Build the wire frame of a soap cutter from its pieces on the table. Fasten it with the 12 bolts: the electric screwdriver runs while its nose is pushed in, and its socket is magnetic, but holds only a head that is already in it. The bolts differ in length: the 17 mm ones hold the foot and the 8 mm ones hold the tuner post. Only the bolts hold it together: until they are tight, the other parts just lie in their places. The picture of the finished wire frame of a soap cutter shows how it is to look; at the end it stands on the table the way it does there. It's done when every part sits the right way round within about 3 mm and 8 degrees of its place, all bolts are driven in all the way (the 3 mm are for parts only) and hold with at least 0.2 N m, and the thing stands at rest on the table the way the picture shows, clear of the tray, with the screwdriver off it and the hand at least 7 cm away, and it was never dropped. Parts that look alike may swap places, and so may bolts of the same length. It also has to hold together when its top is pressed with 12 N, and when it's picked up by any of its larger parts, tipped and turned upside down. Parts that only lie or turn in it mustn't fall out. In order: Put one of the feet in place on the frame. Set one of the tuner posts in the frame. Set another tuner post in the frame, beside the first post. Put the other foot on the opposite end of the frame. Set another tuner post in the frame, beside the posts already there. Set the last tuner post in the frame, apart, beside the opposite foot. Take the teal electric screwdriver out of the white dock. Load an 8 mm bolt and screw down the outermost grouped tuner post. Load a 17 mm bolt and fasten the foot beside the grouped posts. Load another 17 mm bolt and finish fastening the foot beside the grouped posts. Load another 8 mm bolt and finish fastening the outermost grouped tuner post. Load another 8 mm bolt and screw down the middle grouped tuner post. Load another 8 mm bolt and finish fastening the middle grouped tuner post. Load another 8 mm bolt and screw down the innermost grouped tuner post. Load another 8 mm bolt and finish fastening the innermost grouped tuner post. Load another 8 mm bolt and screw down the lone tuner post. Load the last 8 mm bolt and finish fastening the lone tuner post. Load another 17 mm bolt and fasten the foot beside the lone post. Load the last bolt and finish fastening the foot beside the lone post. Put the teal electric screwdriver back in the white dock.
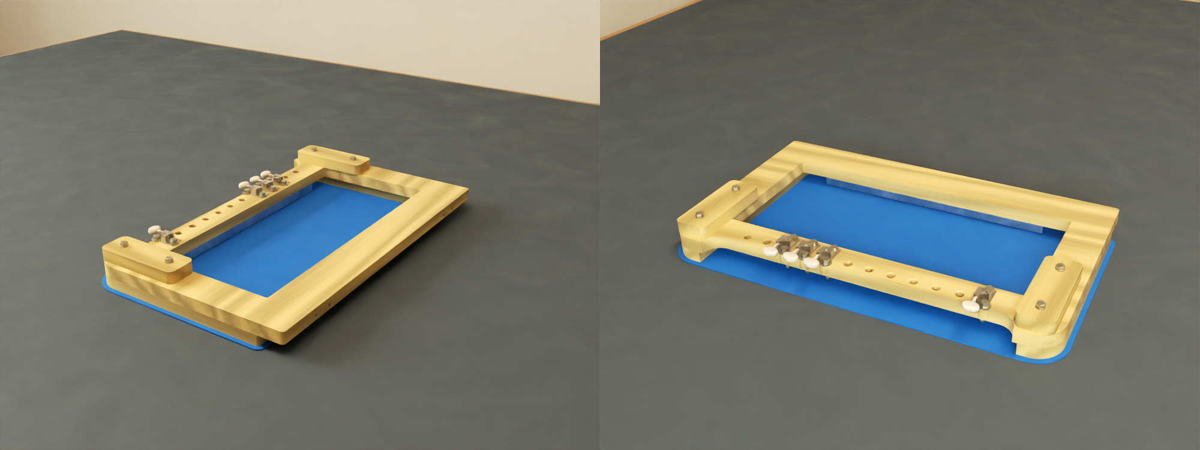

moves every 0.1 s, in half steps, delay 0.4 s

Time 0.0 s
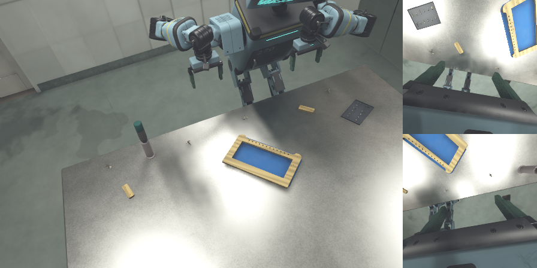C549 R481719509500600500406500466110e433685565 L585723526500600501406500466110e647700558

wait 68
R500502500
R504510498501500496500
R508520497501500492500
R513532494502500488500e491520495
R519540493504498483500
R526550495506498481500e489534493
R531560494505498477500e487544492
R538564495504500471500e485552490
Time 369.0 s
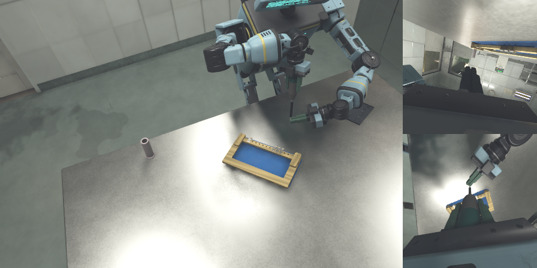C549 R570736505500599483578490438036e494689508 L570779500403522502498500400002e667757562

R500500502
hold
hold
hold
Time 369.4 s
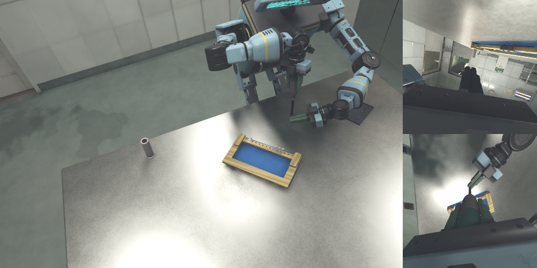C549 R572736507500599483577490438036e495688509 L570779500403523502499500400002e668757562

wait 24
R498500500
R498504498
R495508495
R495510495
R497510494
R499508496
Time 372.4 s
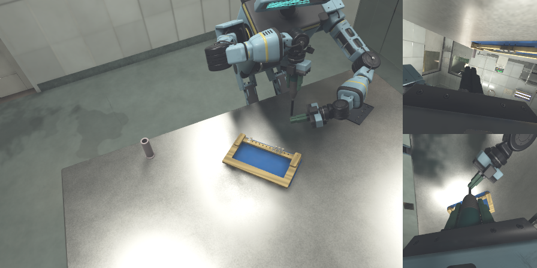C549 R571737508500599483577490438036e495688509 L570779500403522502499500400002e668757562

R500504498
R498502500
R500500500
R500500498
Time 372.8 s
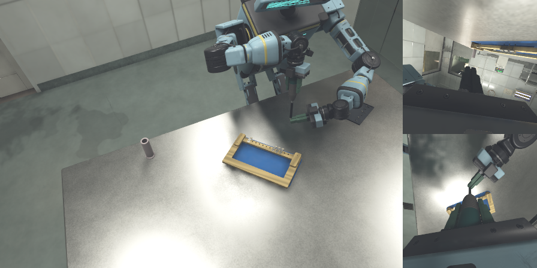C549 R571739506500599483577490438036e494690508 L570779500403523502499500400002e668757562

R501498492506504497500
R500498484514510496500
R499498478518514498500
R499496476520518497500
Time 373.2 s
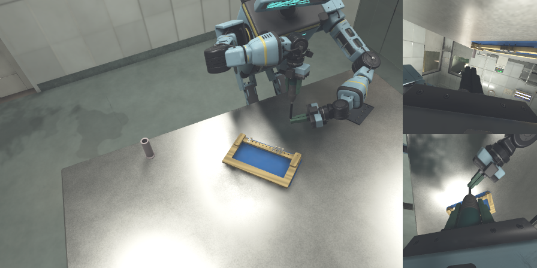C549 R571740506499599483577490438036e494691508 L570779500403523501499500400002e668757562

R499496480516526498500
R500498488510538499500e500496500
R499498496504546499500
R500498498502548500500
